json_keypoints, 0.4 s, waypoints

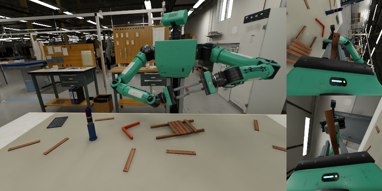R 546 107 271, 5 92 39, 35 35 -87, 32. L 589 118 291, 0 -93 -37, -34 -35 87, 19. Base. Camera 1326 106 515, -90 -29 -33, -30 95 -4
{"right": {"points": [540.8, -2.8, 223.6, 537.2, 98.2, 293.2, 555.3, 116.6, 248.1]}, "left": {"points": [588.3, 229.4, 336.1, 581.9, 111.2, 308.3, 595.4, 125.1, 273.9]}, "base": [0.0, 0.0, 0.000]}

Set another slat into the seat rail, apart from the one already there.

{"right": {"points": [541.3, -2.8, 223.5, 543.2, 103.9, 279.3, 550.2, 111.0, 261.9]}, "left": {"points": [588.1, 229.7, 336.2, 585.0, 114.8, 300.1, 592.0, 122.1, 282.3]}}
